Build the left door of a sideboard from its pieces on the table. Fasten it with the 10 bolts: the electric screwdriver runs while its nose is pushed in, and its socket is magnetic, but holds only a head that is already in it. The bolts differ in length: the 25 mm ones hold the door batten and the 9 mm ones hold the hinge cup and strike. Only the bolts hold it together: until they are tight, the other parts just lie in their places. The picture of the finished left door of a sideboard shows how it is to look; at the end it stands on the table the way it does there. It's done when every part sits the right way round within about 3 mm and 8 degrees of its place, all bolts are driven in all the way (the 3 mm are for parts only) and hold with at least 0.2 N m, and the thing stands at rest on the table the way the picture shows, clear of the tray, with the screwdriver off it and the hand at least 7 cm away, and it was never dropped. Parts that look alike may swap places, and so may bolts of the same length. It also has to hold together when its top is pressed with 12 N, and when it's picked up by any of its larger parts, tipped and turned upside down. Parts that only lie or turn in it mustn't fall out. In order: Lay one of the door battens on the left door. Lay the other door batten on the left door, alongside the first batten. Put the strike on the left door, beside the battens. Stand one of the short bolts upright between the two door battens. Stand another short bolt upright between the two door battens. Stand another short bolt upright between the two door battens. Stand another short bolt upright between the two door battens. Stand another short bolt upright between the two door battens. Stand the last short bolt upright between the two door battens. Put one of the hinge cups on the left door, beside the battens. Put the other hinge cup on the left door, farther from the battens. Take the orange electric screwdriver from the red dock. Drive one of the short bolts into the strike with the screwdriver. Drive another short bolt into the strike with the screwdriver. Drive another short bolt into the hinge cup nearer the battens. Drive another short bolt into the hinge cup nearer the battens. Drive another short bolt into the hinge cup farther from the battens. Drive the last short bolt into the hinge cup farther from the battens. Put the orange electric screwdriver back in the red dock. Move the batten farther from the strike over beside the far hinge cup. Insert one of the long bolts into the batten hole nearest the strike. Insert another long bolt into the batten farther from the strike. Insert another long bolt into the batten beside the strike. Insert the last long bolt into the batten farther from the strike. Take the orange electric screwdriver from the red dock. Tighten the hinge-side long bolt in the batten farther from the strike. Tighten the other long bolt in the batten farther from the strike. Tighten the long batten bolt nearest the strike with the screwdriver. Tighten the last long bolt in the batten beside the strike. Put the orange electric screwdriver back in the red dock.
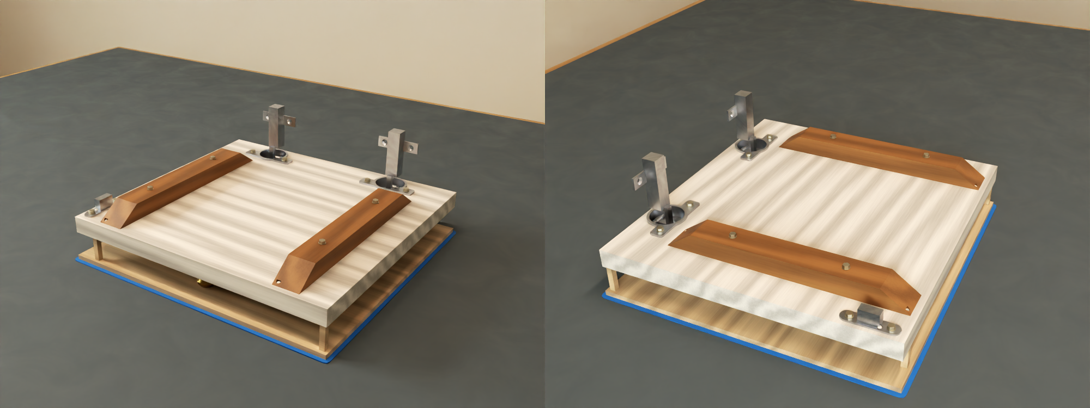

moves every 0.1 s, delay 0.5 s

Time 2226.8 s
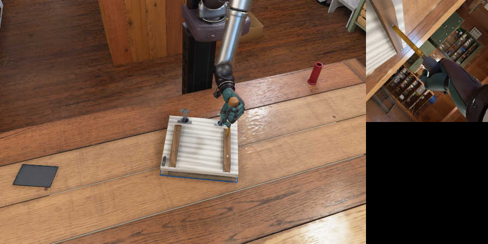C547 R543718452454509412586528458000t535562604i520536569m505535571r491529572l479528571e558621540

R499503501
R499504501
hold
hold
R500503502i501509490
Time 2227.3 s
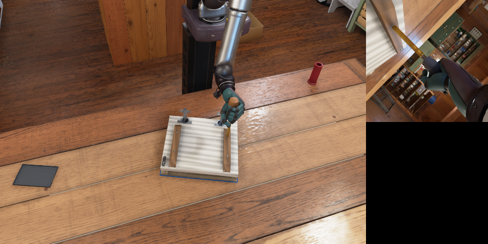C547 R543718452454509412586528458000t535562604i520536569m505535571r491529572l479528571e558621539

Rl498510474
hold
hold
R499503502
Rl499511474
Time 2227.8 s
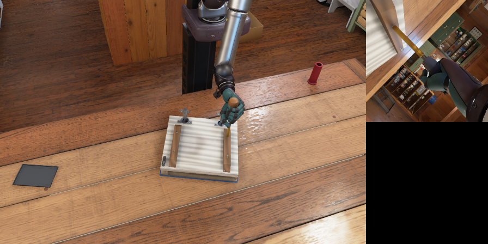C547 R542718452454509412586528458000t535562604i520536569m505535571r491529572l479528571e558621539

R499504501
hold
hold
hold
hold
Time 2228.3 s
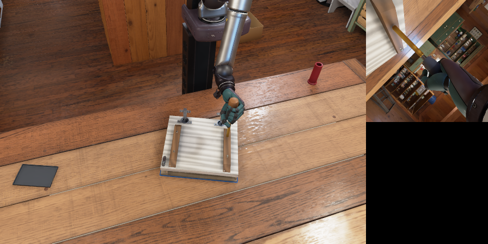C547 R542718452454509412586528458000t535562604i520536569m505535571r491529572l479528571e558621539

hold
hold
hold
hold
Rm499509481
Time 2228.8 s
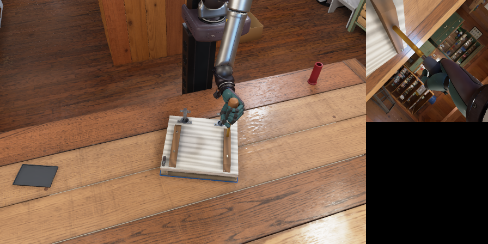C547 R542719452454509412586528458000t535562604i520536569m505535571r491529572l479528571e558621539

hold
hold
Rm498509481
hold
hold
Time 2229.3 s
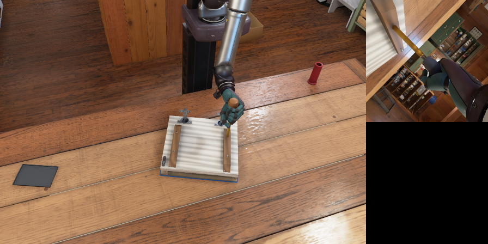C547 R542719452454509412586528458000t535562604i520536569m505535571r491529572l479528571e558621539

hold
hold
hold
Ri500509490
hold
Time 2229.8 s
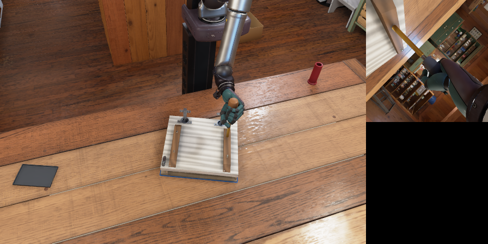C547 R542719452454509412586528458000t535562604i520536569m506535571r491529572l479528571e558621539

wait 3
R499501502
R499499502
R499498502i500509489m497509481r499512474
R500498501500500500500
R500498501
R500497501
R500495502
R500492502500500500500
R499489501
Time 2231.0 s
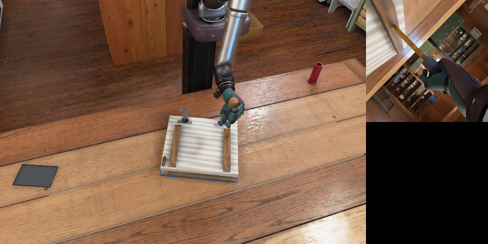C547 R542718452454509412586528457000t535562604i520536569m505535571r491529572l479528571e558621539

R499488501
R499491500r498512474
Rm498509481
R499497501
hold
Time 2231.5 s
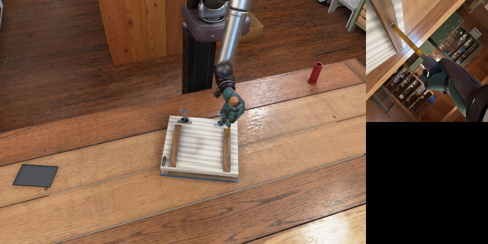C547 R543716453454508412586528457000t535562604i520536569m505535571r491529572l479528571e558619540

Ri501509490
R499499501
hold
hold
hold
hold
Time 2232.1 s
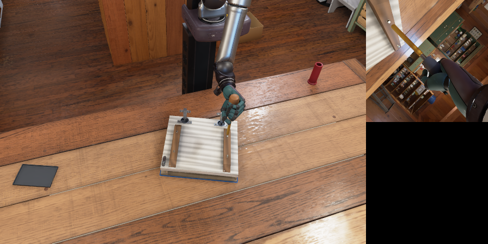C547 R542714453454509412586528457000t535562604i520536569m505535571r491529572l479528571e557618542

hold
hold
hold
hold
hold
hold
hold
hold
hold
Ri500509489
hold
hold
hold
hold
hold
hold
hold
hold
hold
hold
hold
hold
hold
hold
hold
hold
hold
Ri501509490
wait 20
Ri500509489
hold
hold
hold
hold
hold
hold
hold
hold
hold
hold
hold
hold
hold
hold
hold
hold
hold
hold
hold
R499495500
R499488500
R498480493
R497476482
R495478466i501509490
R494486453499499500500
R494495449
R495505452
R496511464
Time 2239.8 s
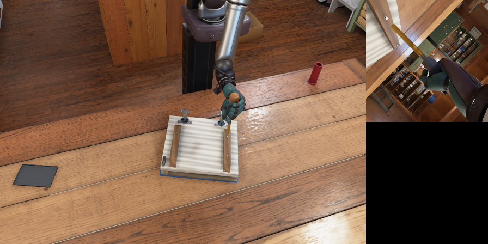C547 R542710451454509412586528457000t535562604i520536569m505535571r491529572l479528571e557615544

R497517479500500499500
R498518492
R499518499
R500513501e497511493
hold
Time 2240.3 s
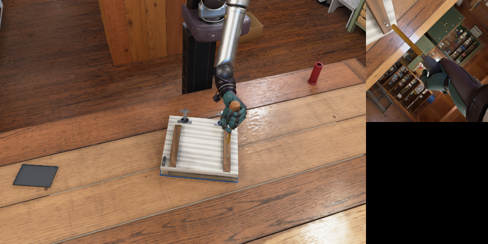C547 R540708430454507412586528457000t535562604i520536569m505535571r491529572l479528571e554622538

hold
hold
hold
hold
hold
